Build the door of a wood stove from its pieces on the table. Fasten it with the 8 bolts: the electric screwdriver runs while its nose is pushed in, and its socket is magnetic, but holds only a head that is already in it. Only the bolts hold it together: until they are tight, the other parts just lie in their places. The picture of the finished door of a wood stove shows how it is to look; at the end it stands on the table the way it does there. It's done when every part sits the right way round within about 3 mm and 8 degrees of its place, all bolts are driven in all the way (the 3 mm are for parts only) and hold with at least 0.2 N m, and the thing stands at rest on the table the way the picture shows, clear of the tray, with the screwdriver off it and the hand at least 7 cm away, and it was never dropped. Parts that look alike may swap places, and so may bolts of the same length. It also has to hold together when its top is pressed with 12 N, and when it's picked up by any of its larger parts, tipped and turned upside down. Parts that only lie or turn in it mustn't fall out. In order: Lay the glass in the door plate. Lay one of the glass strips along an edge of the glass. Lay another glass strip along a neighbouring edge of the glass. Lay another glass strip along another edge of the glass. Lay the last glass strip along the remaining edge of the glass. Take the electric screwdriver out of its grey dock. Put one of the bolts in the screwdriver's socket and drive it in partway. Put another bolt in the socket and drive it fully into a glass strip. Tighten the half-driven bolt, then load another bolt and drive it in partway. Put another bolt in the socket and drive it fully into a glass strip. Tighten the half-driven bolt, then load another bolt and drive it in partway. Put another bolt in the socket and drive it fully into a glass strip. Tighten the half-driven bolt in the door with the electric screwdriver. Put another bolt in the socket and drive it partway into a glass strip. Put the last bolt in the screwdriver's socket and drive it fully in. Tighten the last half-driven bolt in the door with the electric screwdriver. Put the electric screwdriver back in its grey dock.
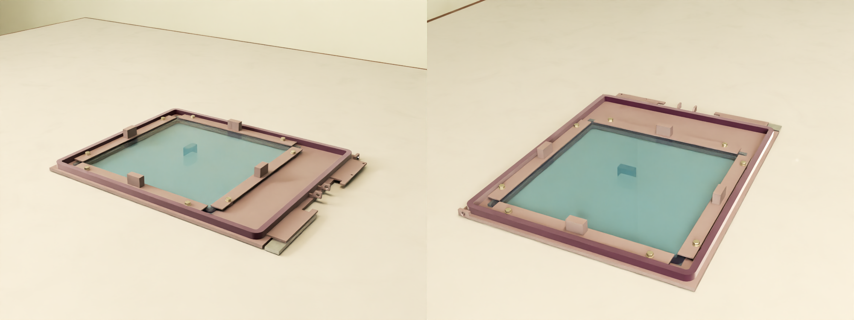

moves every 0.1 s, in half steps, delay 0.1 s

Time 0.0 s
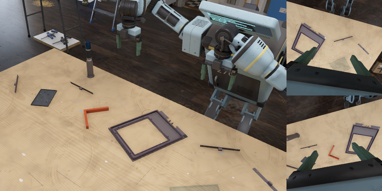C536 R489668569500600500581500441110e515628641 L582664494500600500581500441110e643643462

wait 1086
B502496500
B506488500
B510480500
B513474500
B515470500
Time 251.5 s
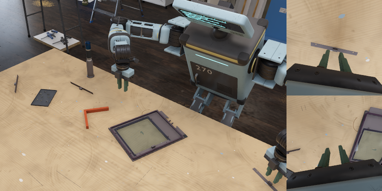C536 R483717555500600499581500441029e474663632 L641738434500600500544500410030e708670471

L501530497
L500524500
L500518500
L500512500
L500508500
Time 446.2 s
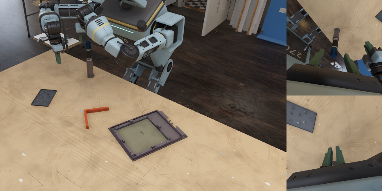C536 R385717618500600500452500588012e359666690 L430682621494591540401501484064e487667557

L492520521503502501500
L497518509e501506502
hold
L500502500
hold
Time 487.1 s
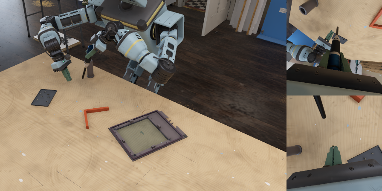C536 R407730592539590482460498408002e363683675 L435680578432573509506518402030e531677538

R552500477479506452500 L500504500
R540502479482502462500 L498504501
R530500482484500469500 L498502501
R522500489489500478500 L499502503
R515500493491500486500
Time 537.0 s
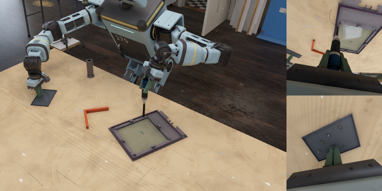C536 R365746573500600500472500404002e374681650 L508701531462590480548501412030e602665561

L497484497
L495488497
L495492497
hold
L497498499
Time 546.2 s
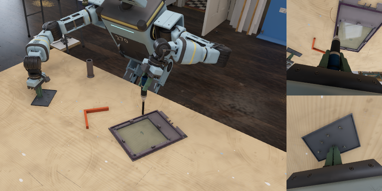C536 R365746573500600500472500404002e374681649 L507697531462590480548501412030e601665559

hold
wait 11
R500488500 L486496509500502500500
R502468499 L469490520499504504500
R516452510499502498500 L446482536501508508500
R537446524498506492500 L431476547501512510500
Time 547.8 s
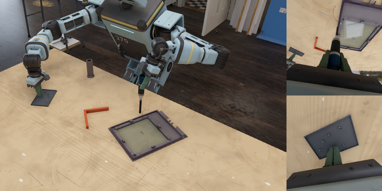C536 R366743573500600500472500404002e373680650 L504697533461590481546501411030e599666557

R558456538496508489500e471486547 L418474553502514512500
R573470546495510485500 L411474556502514512500
R583480551495512483500 L409474556502516512500e420508454
R586484552494512481500 L409472558502516514500
R590486547493512477500 L410470560502514514500
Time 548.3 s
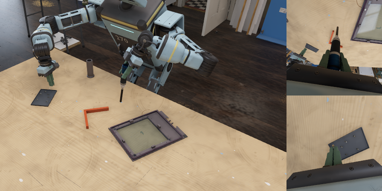C536 R384732585512599494464499407002e366678662 L479690548449585488533507406030e582670546

R595486541488512470500e485514553 L412472561504514513500
R595488529483510461500 L412474561504516511500
R592492513479506452500 L410472560504516511500
R581496497478504450500 L412472559504514513500e405496486
R564500484476502451500 L415472556504514513500
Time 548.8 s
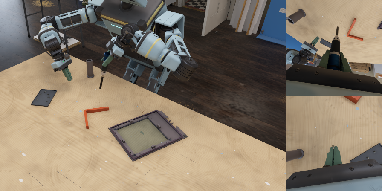C536 R408729592542588479456499410002e363684676 L455682564439579499519513403030e556671537

R550502478477500455500 L425476553504514511500
R540502479482500462500 L433480546503512510500
R530500482484502469500 L446494536502508508500
R525500486486502477500 L460510525504504505500
R518500490491500484500 L476520516503502503500
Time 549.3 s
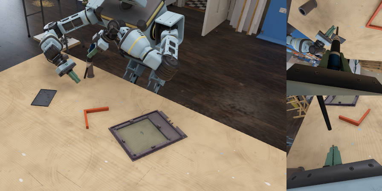C536 R419729588567566466455500411002e365695682 L438678576433574507508517402030e535671537

R513500494494500489500 L488520508
R508500498 L497512503
R502500499499500498500
R500500500
L502500499
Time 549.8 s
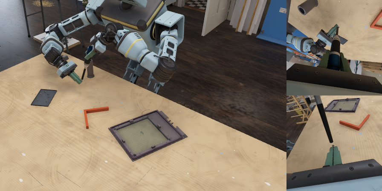C536 R422729586573558463455500411002e367699682 L434682578432573509507518402030e532674537

hold
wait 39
L498502501
L496506501
L496508501
R500498500 L496508501e500498500
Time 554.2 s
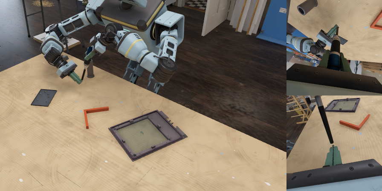C536 R422729586573558463455500411002e367699682 L434683578432573509507518402030e532674537

L496506501
L498504501
L498502501
L498502501
hold
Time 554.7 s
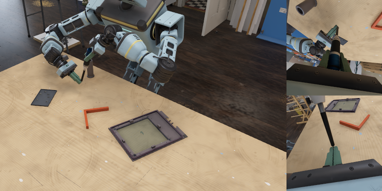C536 R422729586573558463455500411002e367699682 L433685578432573509507518402030e532675537

L501502502
hold
L500502500502494499500
L499502498506482498500
L499502498509470495500
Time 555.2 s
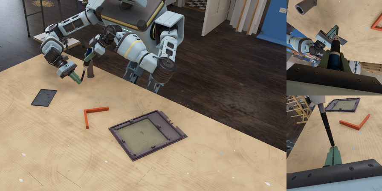C536 R422729586573558463455500411002e367699682 L433685578432573508509519402030e532675537

L501500497511464494500
L501500497511464494500
L501500496513464494500
L501500497513464494500
L501500497511464494500
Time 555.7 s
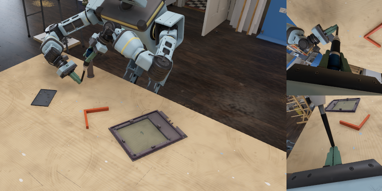C536 R422729586573558463455500411001e367699682 L433686577436577493542528414030e526673538

L503500497511464494500
L503500497513464494500
L503500497511464494500e473484507
Re498494501 L502500499510464493500
L504500499510464493500
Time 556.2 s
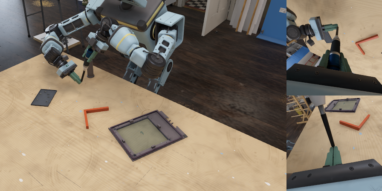C536 R422729586573558463455500411001e367699682 L434686577445581481570532436030e519671540

L503500497511464494500
L503502497513464494500e477486507
L504500499510464493500e483462505
L504500501509470495500e490454503
L503498501503484497500
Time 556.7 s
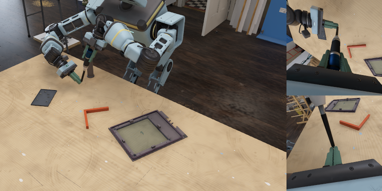C536 R422729586573558463455500411001e367698682 L435686576457586473588533466030e513665542

L502500499
hold
hold
hold
hold
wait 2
